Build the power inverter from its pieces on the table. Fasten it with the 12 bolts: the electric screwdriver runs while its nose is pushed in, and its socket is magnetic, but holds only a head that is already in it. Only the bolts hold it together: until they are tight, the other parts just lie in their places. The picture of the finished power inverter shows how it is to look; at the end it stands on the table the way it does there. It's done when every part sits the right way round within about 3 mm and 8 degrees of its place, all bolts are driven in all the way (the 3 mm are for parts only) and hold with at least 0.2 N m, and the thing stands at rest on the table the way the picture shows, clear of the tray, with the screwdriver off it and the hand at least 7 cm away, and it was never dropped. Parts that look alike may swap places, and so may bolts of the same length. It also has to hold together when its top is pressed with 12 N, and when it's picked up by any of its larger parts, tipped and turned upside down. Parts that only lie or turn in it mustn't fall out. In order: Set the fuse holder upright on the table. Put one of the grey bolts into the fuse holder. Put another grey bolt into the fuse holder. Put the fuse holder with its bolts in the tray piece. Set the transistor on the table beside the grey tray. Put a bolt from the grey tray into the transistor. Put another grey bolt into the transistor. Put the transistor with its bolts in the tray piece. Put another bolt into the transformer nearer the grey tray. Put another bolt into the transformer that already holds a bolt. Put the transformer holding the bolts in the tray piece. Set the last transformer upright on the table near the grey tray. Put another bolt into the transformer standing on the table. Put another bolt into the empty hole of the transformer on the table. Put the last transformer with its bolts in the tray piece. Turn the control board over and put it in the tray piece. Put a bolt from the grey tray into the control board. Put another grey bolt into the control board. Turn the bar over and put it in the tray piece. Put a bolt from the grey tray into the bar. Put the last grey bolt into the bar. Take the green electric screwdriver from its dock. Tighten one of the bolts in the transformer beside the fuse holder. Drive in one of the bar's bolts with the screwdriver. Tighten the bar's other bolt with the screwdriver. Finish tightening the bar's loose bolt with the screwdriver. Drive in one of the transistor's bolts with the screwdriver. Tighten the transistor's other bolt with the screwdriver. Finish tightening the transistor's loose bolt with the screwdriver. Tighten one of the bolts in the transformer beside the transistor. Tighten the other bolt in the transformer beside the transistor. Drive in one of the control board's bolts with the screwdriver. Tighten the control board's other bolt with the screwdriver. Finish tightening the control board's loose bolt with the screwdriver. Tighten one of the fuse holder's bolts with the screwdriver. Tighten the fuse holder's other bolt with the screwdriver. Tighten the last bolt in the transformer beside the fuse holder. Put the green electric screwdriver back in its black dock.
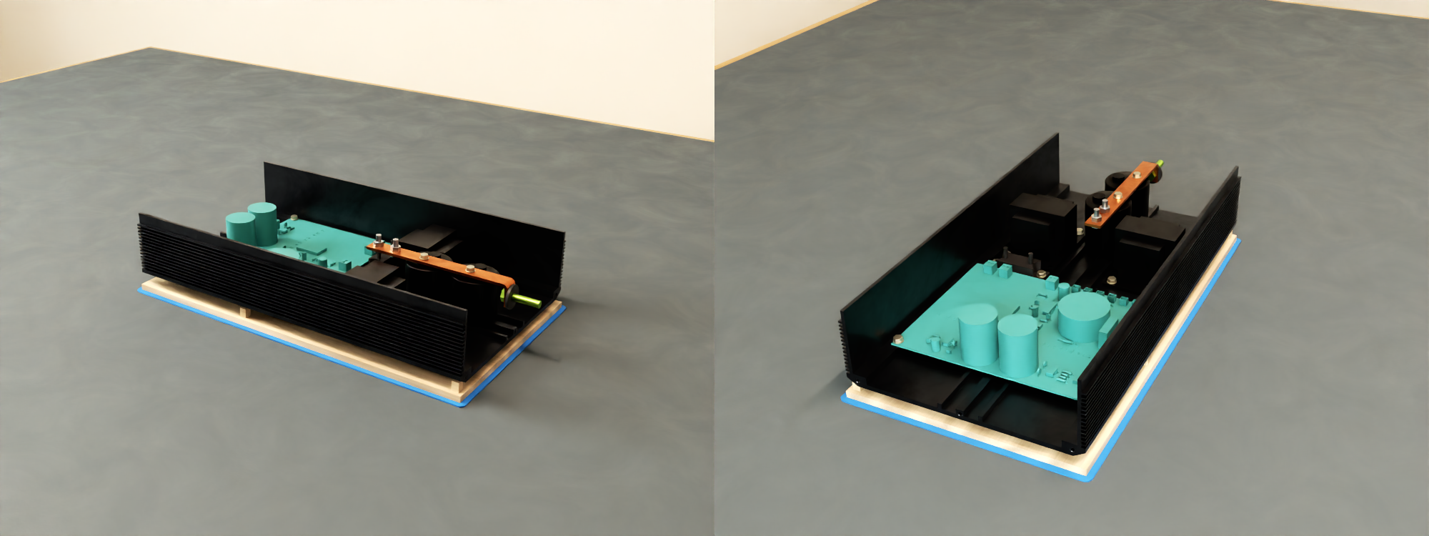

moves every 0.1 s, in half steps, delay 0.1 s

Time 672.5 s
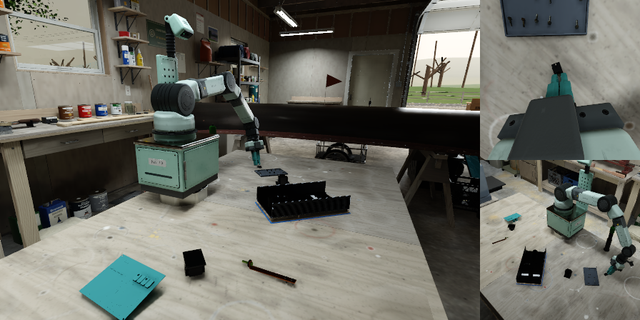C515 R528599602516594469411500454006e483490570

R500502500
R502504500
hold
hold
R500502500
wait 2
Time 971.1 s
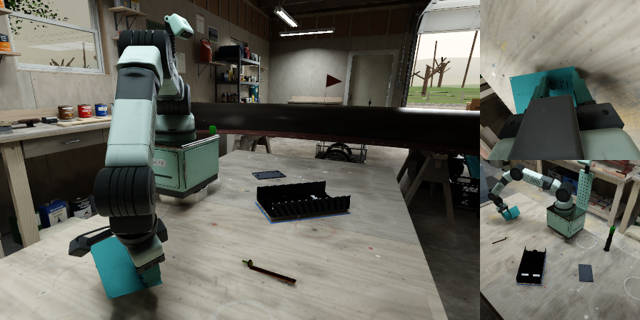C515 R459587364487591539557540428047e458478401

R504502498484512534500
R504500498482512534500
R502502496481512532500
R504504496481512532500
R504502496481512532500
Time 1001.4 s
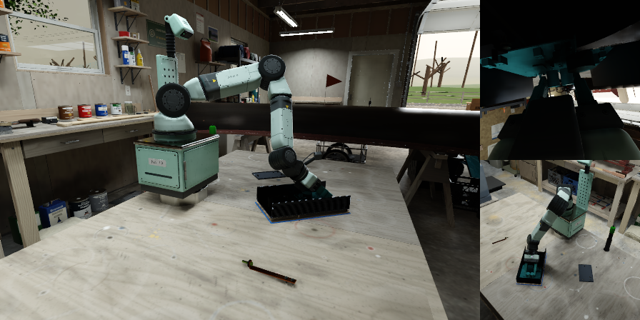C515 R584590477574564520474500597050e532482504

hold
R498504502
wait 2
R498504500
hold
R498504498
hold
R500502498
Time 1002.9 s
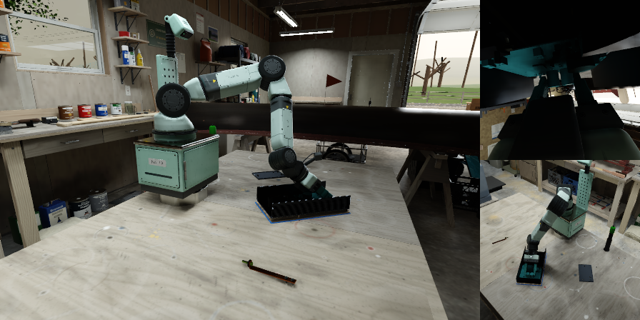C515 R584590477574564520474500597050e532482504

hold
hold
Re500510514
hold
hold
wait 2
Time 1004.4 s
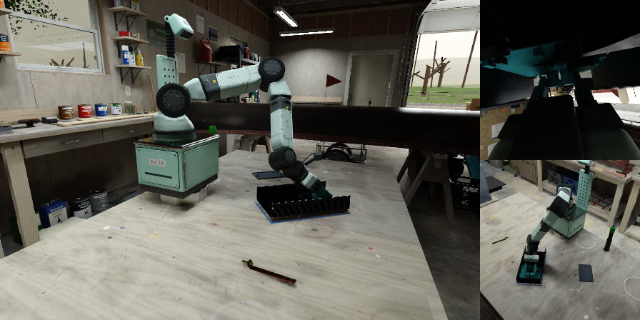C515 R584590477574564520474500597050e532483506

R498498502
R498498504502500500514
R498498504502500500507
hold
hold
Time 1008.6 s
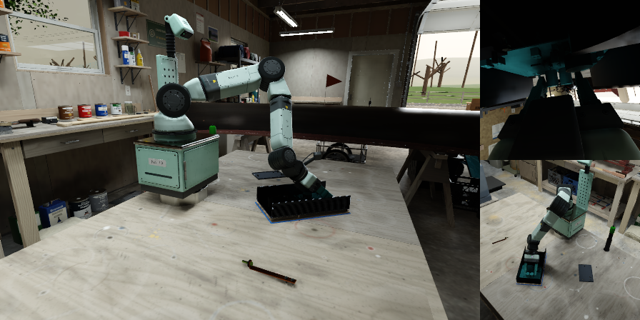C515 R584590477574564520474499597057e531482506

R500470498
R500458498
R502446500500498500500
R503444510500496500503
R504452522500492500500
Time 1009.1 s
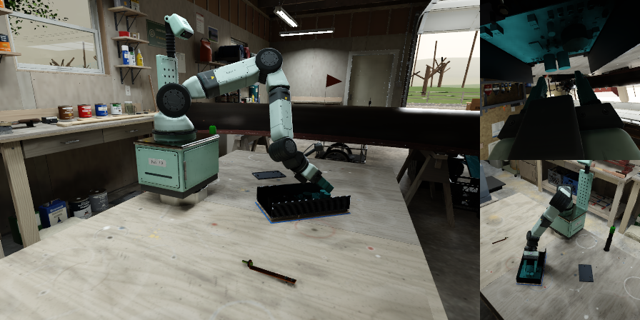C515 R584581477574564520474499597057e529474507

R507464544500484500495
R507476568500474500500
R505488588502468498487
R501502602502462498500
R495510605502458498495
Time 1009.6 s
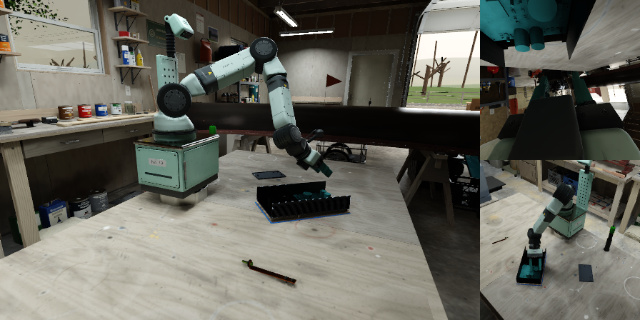C515 R586572495569563536454499589047e524467512

R487514606504456498500
R479516607504456498494
R474512611504456496500
R466510612506454497495
R459510609506454497500
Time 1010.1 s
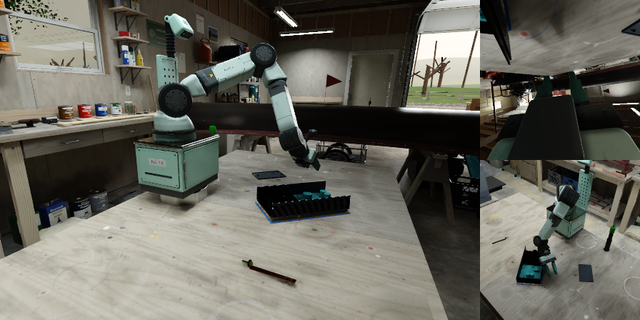C515 R581575524550560563422499563031e524471519

R455510603506454497494
R449512604506454497500e492524537
R446514598506454497495
R438516595508454499500
R435518587508454499496
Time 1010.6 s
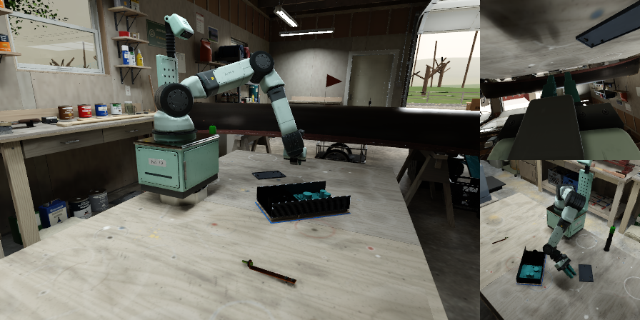C515 R568579552519555581403499524020e522477528

R432520582508456499500
R437524569508462499500e492536533
R448528556506468499500
R460532541506476499500
R476532521504486500500
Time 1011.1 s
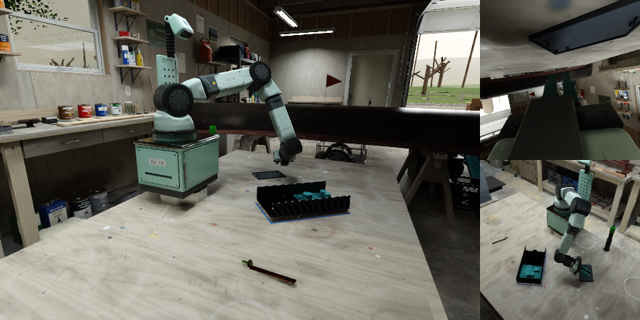C515 R552586572489550586401500488016e520487536

R485528512502492500500
R494520505
R500510500
R500504498
hold
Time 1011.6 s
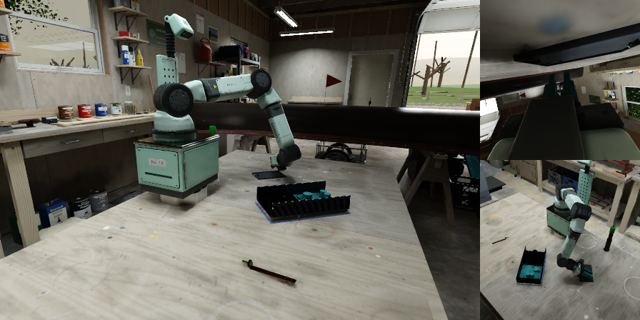C515 R549591574485549586402500482016e521491536

hold
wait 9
R500500500500500500503
R500504500
R498508500500502500496
R494512499500504500500
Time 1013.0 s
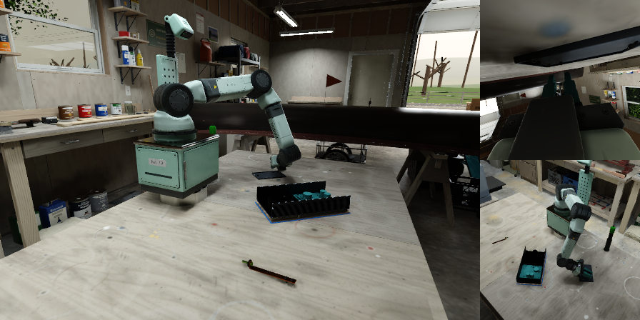C515 R549592574485549586401500483019e521492536

R492516499500504500492
R492518499
R496518498500502500500
R500512498
R500506500
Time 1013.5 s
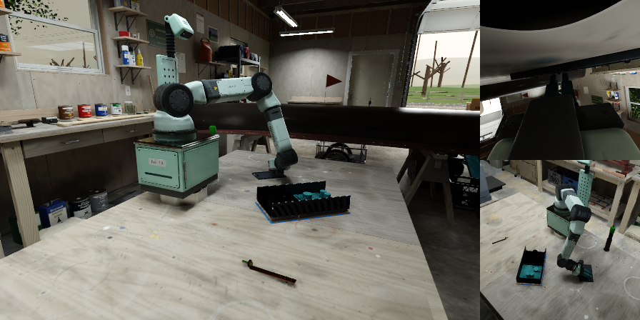C515 R547596573487549587401500486011e522494536

R500502500
hold
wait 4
R498502500
hold
hold
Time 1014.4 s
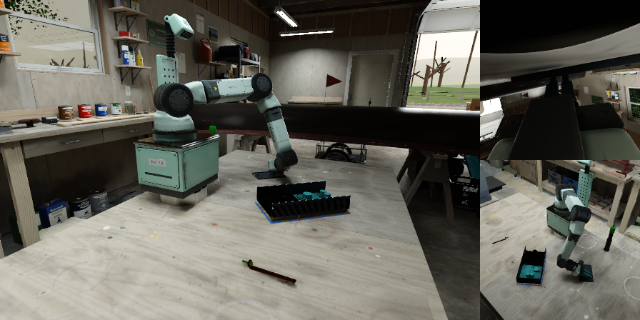C515 R547597573487549586401500486011e522495536

hold
hold
hold
R500500500500500500489
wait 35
R500496500500502502500
R500492502
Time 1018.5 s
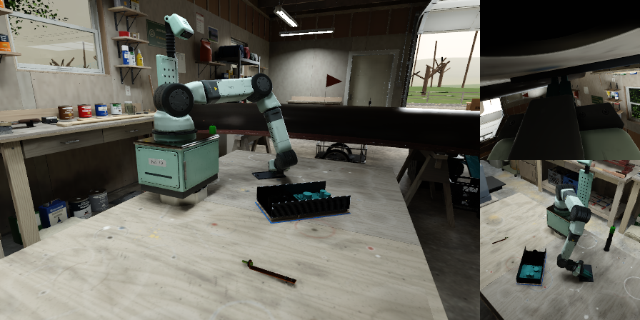C515 R547597573487549587401500486006e522494536

R500486502499504508500
R498480500498506516500
R500476500497510525500
R500472500496516535500
R498472500497518543500
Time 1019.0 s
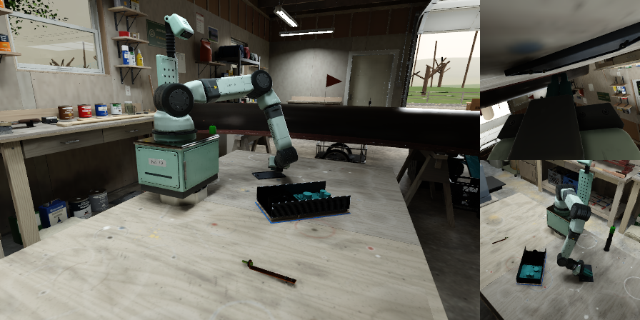C515 R547592574486548587401488491006e521491536

R496476502495520545500e500486496
R496480504493520547500
R496484504493520549500
R498486502491522549500
R498488500491522547500
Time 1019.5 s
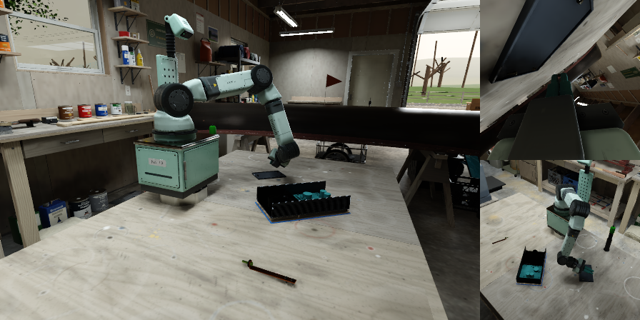C515 R546586574482546587418443513006e522486533

R498490500489522547500
R496492500489522549500
R496494502489522547500
R498496500487522546500e496494502
R498496500485522546500
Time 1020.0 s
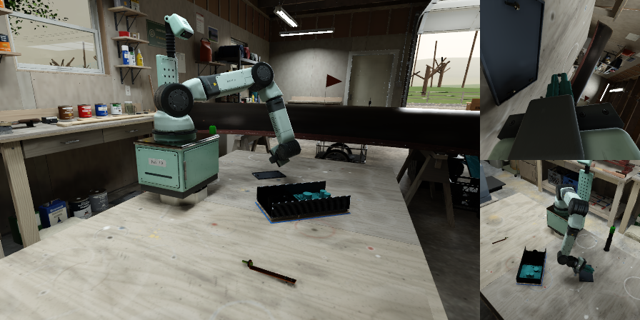C515 R545583575480546587456417534006e522483532

R496496500485524546500
R496498500485526546500
R498498500485524544500
R498500500483524544500
R498500500481526544500
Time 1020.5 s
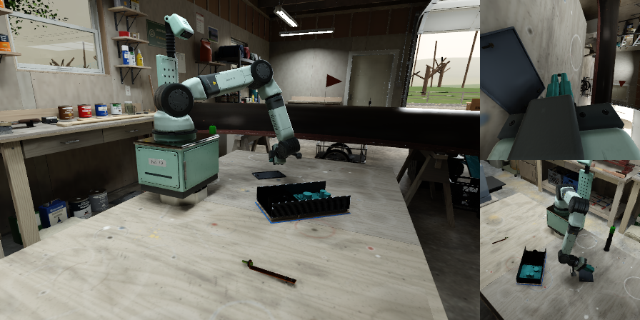C515 R545583575479549585503414550006e521481532

R496500500480528542500
R498500500480528540500
R498500500478530539500e486486516
R498502498478530537500
R498504498478532537500
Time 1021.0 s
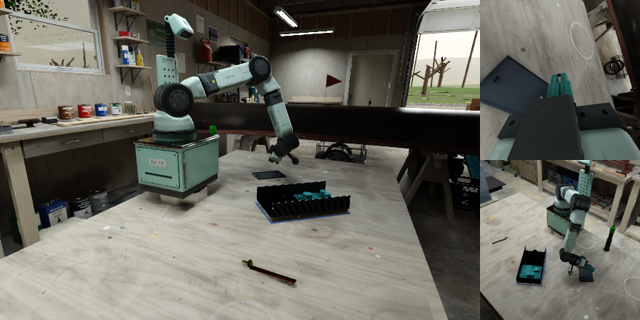C515 R544583575481556580549435558006e518477535

R498504500478534537500
R498504500476536535500
R500504498475536531500
R500506498475538531500
R500508498477538529500
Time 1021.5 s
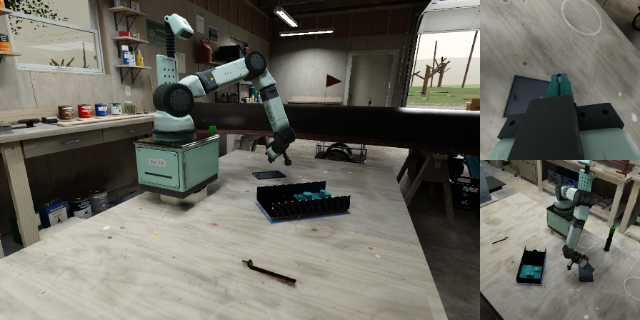C515 R543584574486568572583468546006e514472538

R502506500477540527500e474484521
R500506500477542525500
R500508498476544523500
R502508498476544521500
R502508498478546518500
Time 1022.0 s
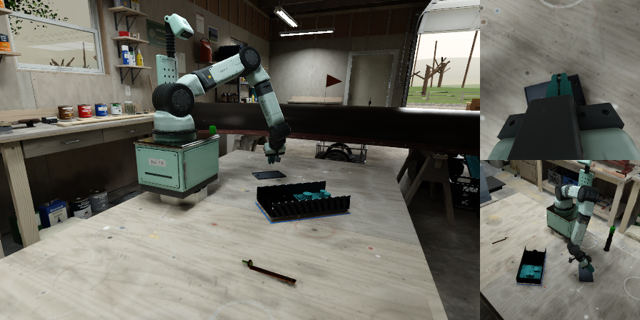C515 R544586574495580560599497512006e507467543

R500508496477546515500
R500508496479546512500e469490526
R502510496479548512500
R503514494481550510500
R504514496483550506500
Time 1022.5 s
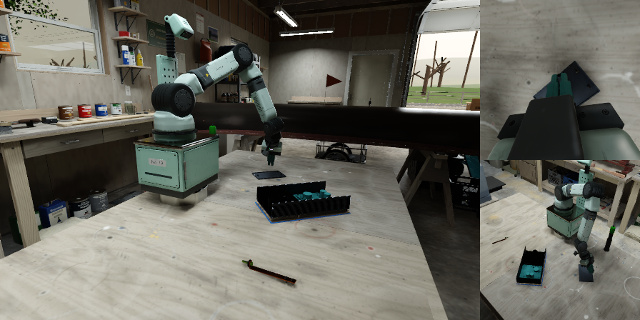C515 R544589573506590543594509468006e499465549

R500516496482552504500
R500518496484550502500e471506527
R502520496486546500500
R502520498490540497500
R502518500494530497500
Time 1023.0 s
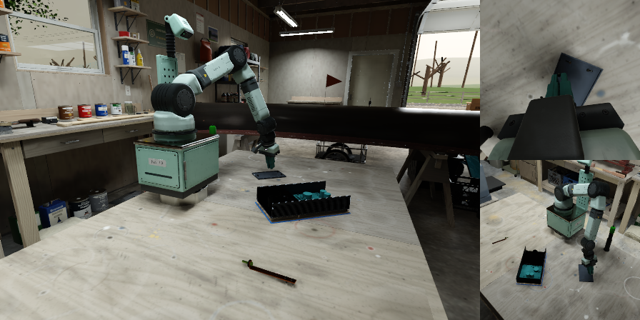C515 R544593572520595523570503428006e493466555

R502516500496522498500
R500512500498514500500e497512508
R500508500
R500506500
hold
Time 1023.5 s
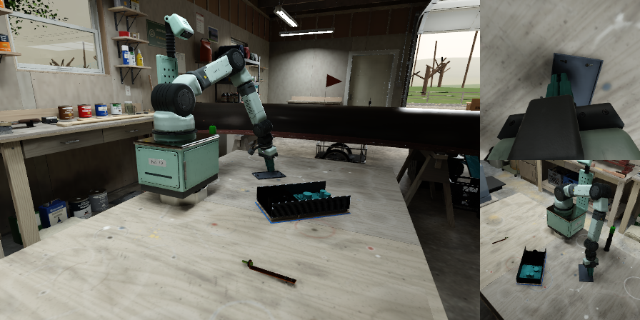C515 R545597572524596518558501419006e493469557

hold
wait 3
R500502498
R500506498
R500508500
R500506500
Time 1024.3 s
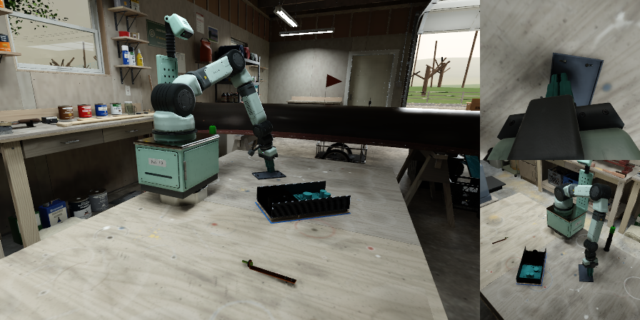C515 R545598571524596518558501419006e493470557

R500504500
R500500500
hold
hold
hold
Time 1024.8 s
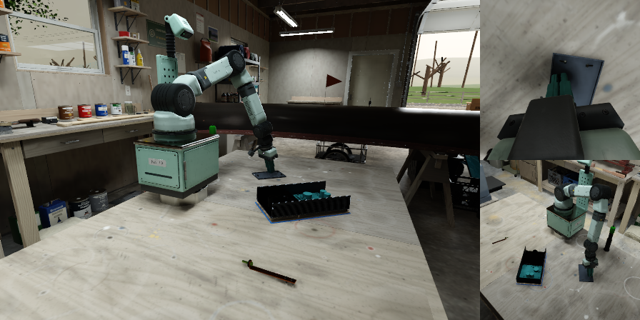C515 R545598571524596518558501419006e493470557

hold
hold
R500500500500500500515
R500500500498500500505
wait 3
R496500500497500506500
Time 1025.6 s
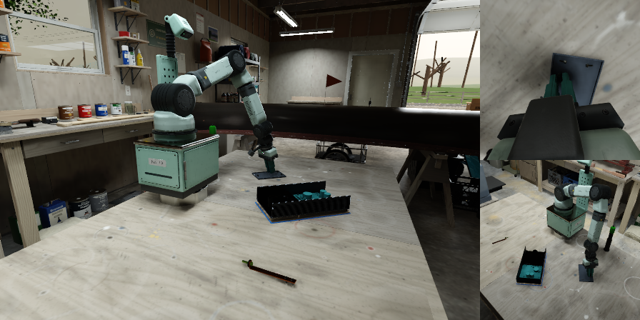C515 R545598571524596517558500419011e493470557

R498500502493500511500e511500491
R502498500489500513500
R500498498488500517500
R500498498486500520500
R500496498486500520500
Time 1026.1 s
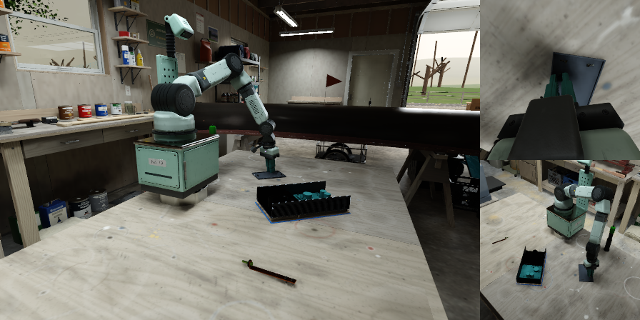C515 R544598571510599508559501419011e489475562

R500496498488500515500
R500498500489500511500
R500500500493500507500
hold
R500500500
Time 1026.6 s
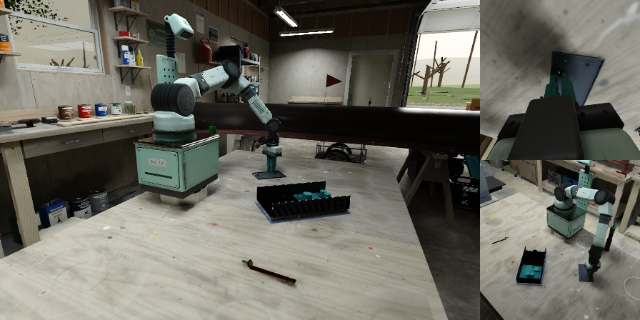C515 R544597571500600500559500419011e488480565

hold
hold
hold
R500498498
hold
R500500498
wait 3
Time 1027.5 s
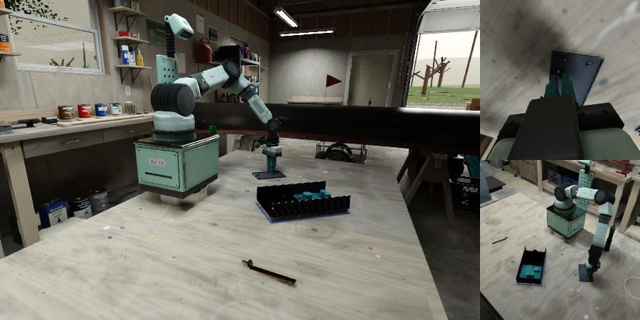C515 R544597571500600500559500419011e488480564

hold
R502498502
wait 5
R500500500500500500489
hold
hold
hold
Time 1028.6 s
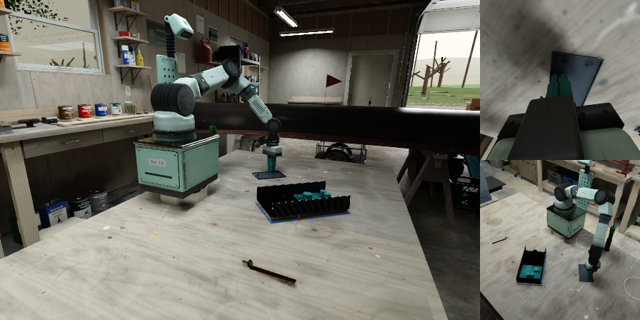C515 R544597571500600500559500419005e488480564

hold
hold
hold
hold
hold
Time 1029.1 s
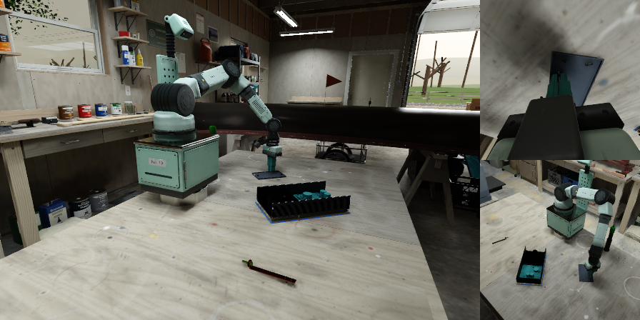C515 R544597571500600500559500419005e488480564

hold
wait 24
R500494500
R498488500
R498480500
R500474500
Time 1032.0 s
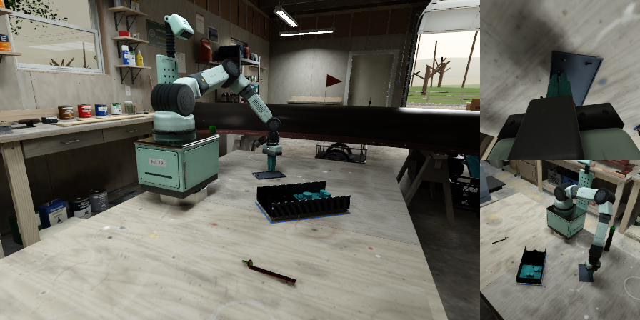C515 R544595571500600500559500419004e487478564

R500476500
R500482500
R500490500
hold
hold
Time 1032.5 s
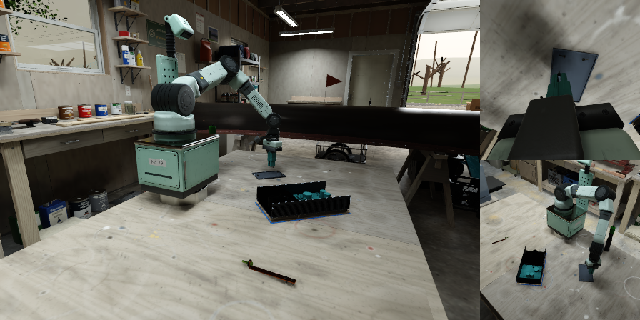C515 R544590571500600500559500419004e486475564

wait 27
R506498501504498500500
R514496500508494497500
R528494499511488491500
R542494497515482486500e538474464
R561490491518476480500
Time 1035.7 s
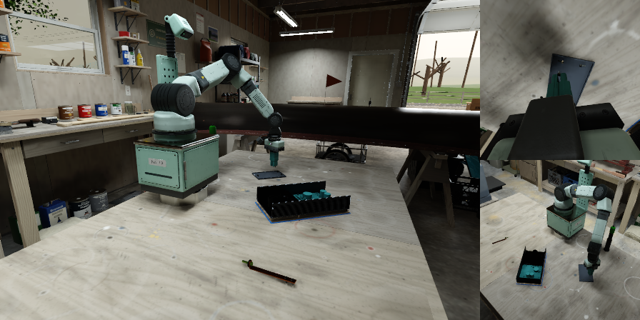C515 R550589571506600508566502424004e491472559

R577486484519472474500
R581480471515474468500
R586474457510474465500
R583474445502476466500
R579474435494480466500
